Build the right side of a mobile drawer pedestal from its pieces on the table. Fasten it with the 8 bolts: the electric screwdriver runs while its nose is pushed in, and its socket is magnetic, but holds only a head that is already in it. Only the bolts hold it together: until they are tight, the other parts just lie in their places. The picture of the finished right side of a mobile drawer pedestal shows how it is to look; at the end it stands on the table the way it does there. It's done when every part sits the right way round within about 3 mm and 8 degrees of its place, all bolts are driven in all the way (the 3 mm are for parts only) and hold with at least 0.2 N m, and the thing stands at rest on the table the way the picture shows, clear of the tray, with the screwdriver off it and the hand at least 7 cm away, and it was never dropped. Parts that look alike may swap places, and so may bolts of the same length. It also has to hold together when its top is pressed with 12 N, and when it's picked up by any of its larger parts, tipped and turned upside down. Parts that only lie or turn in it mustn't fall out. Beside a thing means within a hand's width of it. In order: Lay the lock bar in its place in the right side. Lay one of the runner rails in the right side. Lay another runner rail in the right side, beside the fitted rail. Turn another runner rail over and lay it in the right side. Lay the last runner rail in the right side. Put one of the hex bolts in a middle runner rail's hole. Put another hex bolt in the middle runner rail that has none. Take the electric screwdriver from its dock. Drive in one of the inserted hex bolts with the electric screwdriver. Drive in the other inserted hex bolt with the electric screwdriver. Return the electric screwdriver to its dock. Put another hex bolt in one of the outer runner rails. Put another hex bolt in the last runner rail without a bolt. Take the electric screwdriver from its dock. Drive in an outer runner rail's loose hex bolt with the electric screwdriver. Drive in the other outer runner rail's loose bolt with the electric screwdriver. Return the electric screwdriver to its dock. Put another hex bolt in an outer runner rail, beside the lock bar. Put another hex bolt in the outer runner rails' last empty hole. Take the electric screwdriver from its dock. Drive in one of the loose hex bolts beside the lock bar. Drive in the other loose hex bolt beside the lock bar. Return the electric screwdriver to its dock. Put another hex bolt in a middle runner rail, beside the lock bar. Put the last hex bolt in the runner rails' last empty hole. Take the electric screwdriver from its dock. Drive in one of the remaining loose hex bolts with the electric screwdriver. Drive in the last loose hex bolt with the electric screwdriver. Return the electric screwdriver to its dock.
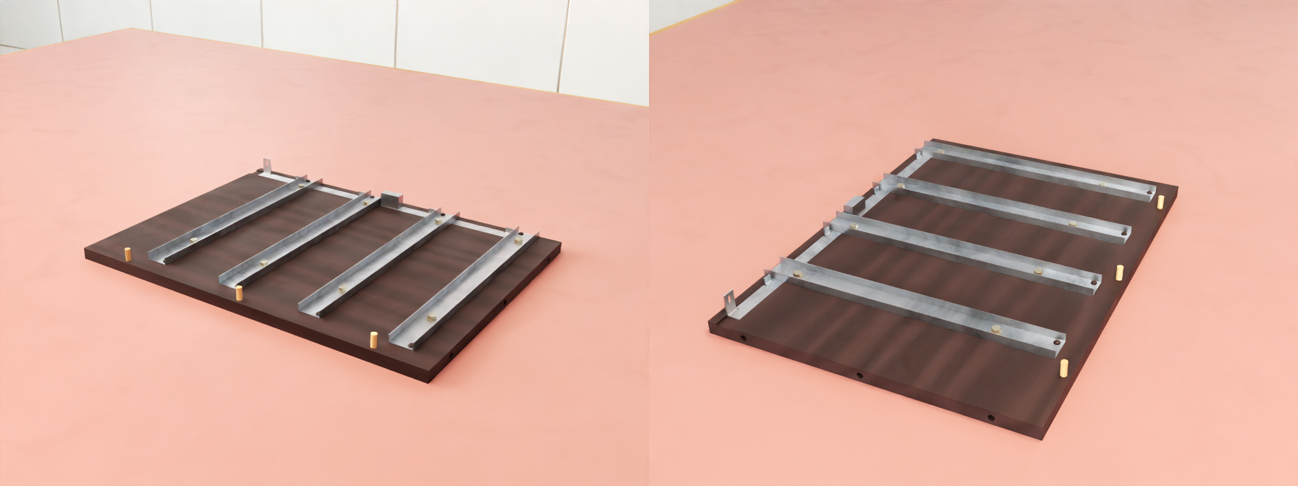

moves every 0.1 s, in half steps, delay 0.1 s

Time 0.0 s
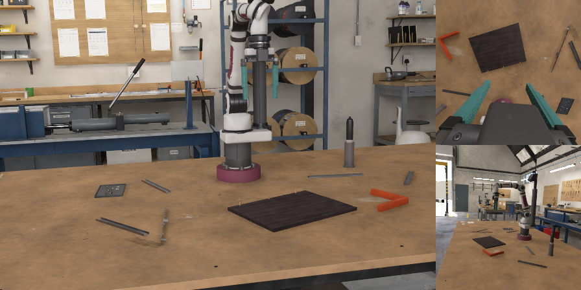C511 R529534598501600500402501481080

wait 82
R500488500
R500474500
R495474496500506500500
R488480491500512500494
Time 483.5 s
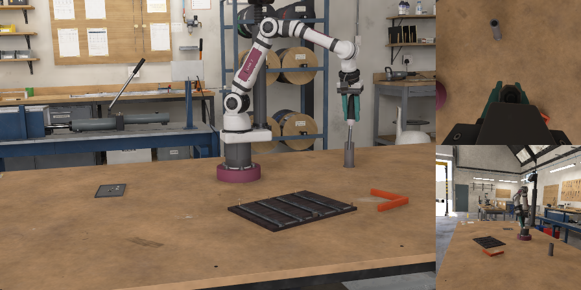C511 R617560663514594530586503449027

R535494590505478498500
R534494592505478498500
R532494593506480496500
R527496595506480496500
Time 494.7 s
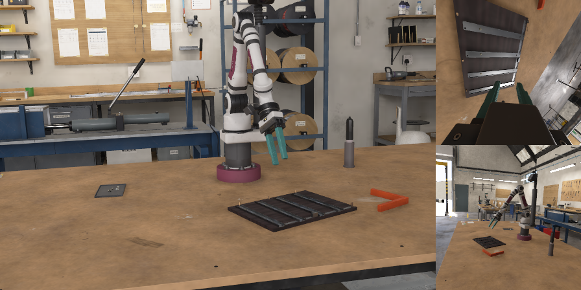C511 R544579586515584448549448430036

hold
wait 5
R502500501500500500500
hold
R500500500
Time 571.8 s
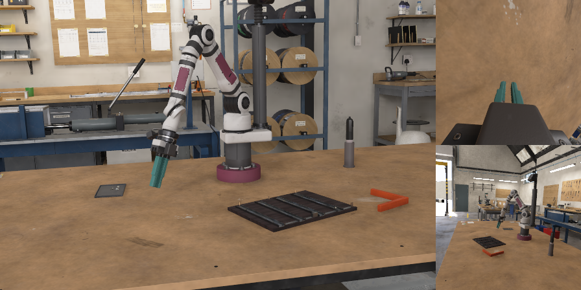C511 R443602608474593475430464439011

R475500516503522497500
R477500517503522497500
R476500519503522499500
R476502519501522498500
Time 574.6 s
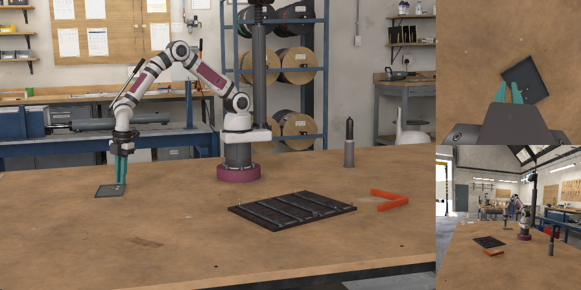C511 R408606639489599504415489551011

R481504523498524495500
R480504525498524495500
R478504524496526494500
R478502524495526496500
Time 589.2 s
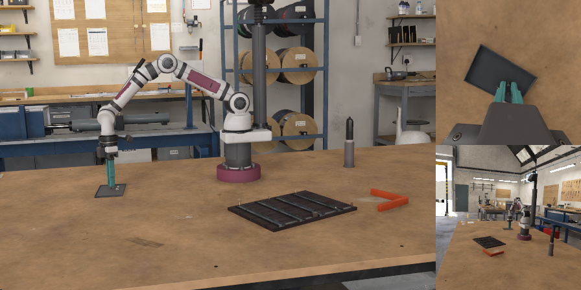C511 R397613655498600498447501585011

R511500506489500517500
R509500505491500514500
R507500505495500509500
hold
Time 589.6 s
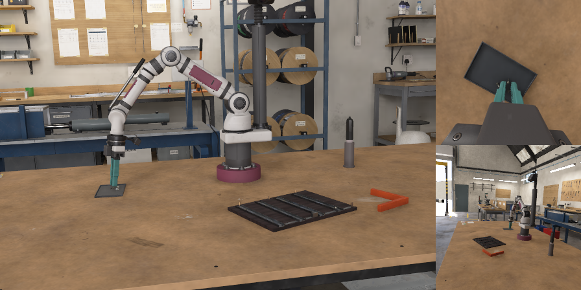C511 R398613656487599491447501585011

R502500501499500502500
hold
hold
hold
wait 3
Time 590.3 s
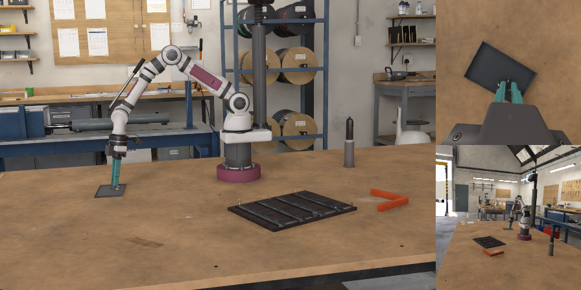C511 R399613656486599491447500585011

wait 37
R500502500
R500506500
R500508500
R500510500
R500510500
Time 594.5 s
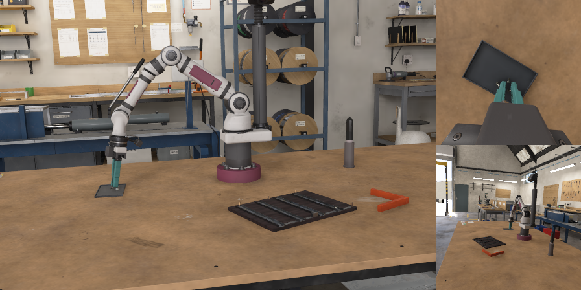C511 R399614656486599491447500585011

R500506500
R500504500
R500502500500500500489
R500502500
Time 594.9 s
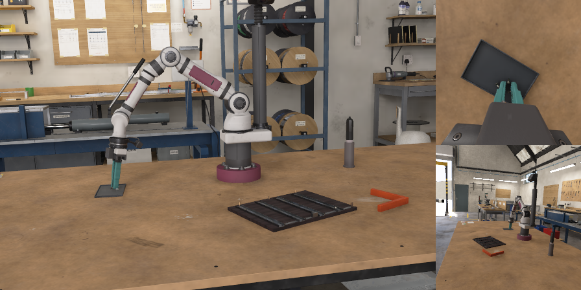C511 R399615656486599491447500585011

hold
hold
hold
hold
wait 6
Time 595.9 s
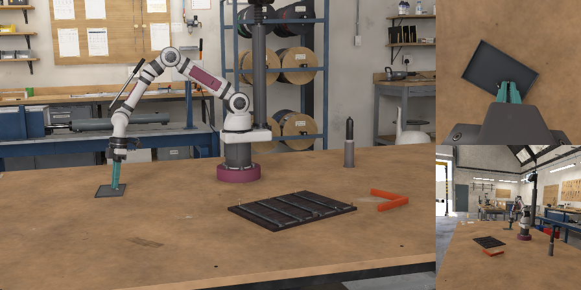C511 R399615656486599490447501585006

hold
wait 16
R500496500
R500484500
R503472497500498500500
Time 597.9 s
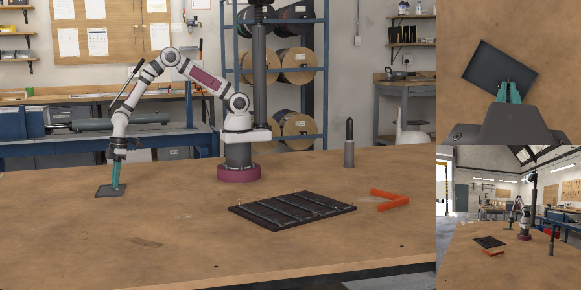C511 R399615656486599490447501585006

R510464491503492499500
R520466480505486498500
R531478467508478495500
R539488459509470493500
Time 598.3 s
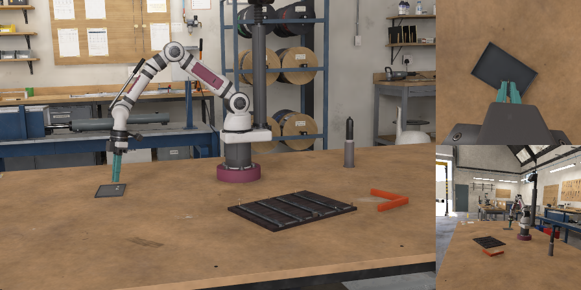C511 R401608654486599492442499581006

R544490457510466495500
R546494457510466495500
R543494458511466493500
R543494458511466493500
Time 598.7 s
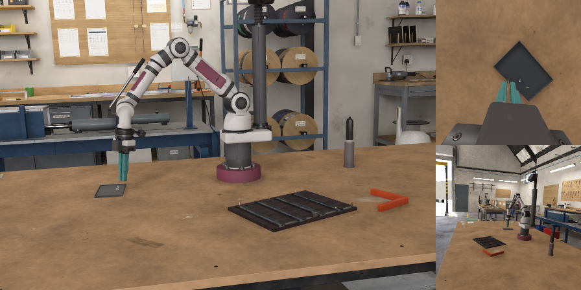C511 R411606645491600497424495565006

R542494460510466495500
R542496462511466498500
R541496464511466498500
R541494464512466496500
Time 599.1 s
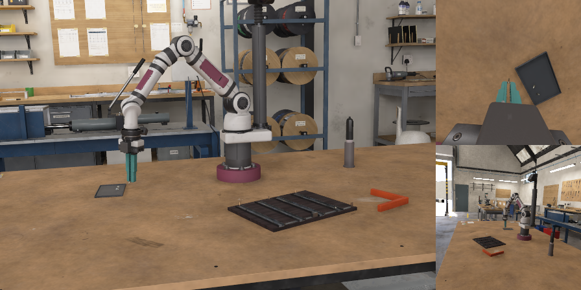C511 R420604636494600505410492543006

R539494463511466498500
R539496465511466498500
R538496467511466498500
R538496467511466500500
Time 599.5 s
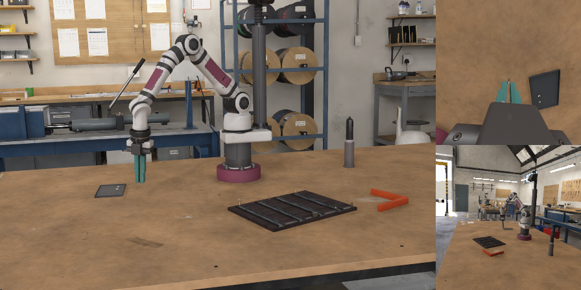C511 R429603628492599512402490517006

R538496467513466500500
R538498467513466500500
R536498466513466500500
R535496468513466500500
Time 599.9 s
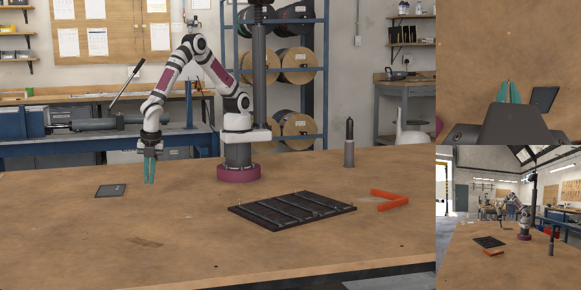C511 R438603621487597519401489490006

R535496468512466502500
R536498466512468502500
R536498466512468502500
R533498468511466504500
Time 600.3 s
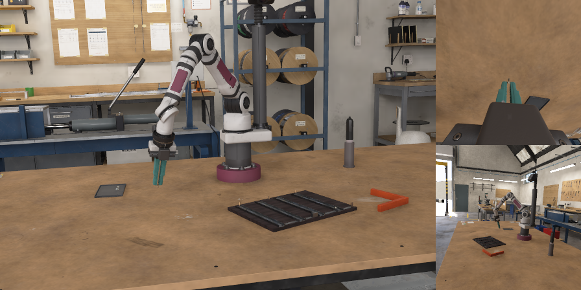C511 R447602613479594525409490461006

R533498468511466504500
R536500466513468505500
R536500466512468507500
R534498466511468506500
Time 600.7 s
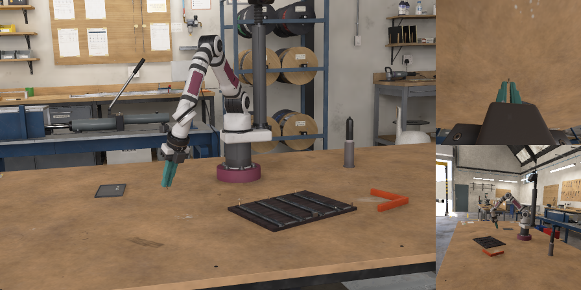C511 R454602607469591528420491440006

R535498464511468506500
R537500465511468506500
R537500465510468508500
R535500462510468508500
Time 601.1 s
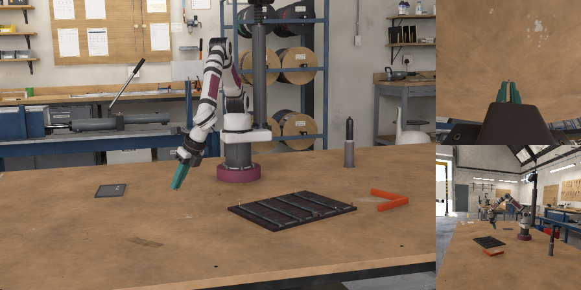C511 R462601599457587526438493422006

R537500463510468508500
R538500461507470509500
R540500461507470509500
R541502460509470510500
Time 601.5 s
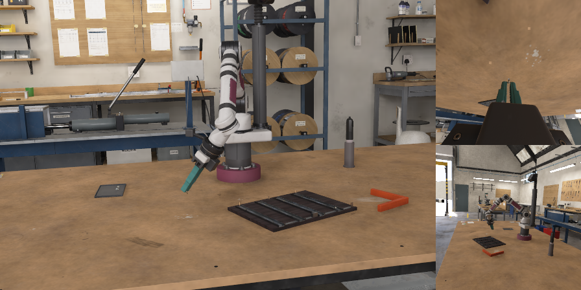C511 R471601591446581521459496409006

R541502460507470511500
R542502460504470512500
R545502459507472511500
R548502458507472511500
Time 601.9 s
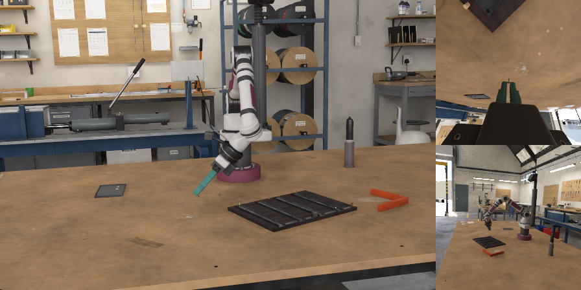C511 R480602582435575512481498402006

R548502458504472512500
R549502459502472511500
R552502457502472511500
R552504457501474513500
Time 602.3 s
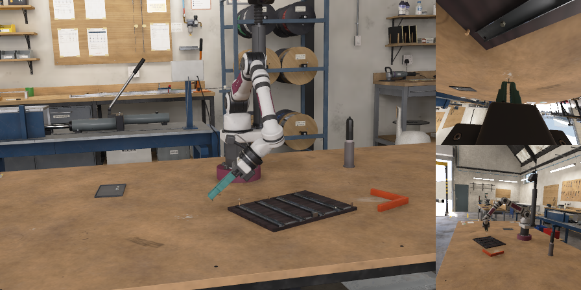C511 R493602572426567498504502400006

R554504458500474513500
R558504458498474512500
R560504458498476512500
R560504458498476512500
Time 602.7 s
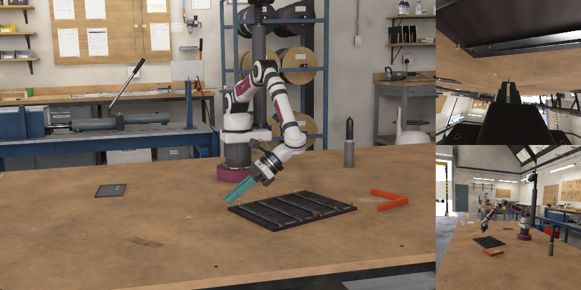C511 R505603563421560484522503403006

R563504457496476511500
R567506459494476511500
R570506460492476510500
R570506460492478510500
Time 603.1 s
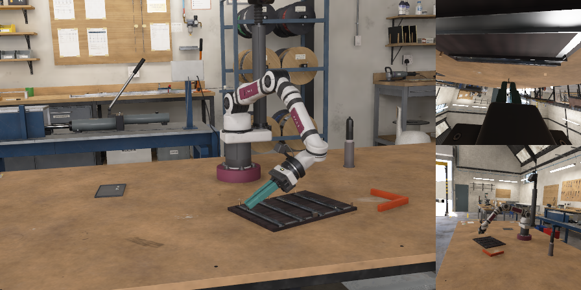C511 R518604555420553470537504407006

R564508464491480507500
R554512471492484505500
R537518482494490504500
R519522490495494502500
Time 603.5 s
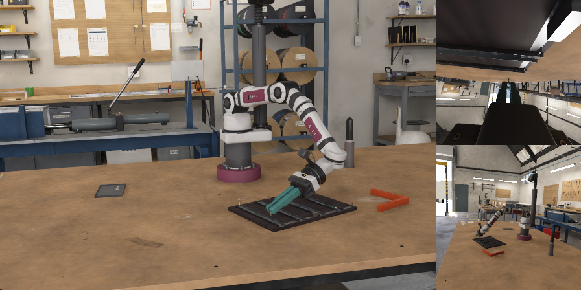C511 R533606548422545456550501413006

R508518496498496499500
R503512499
hold
hold
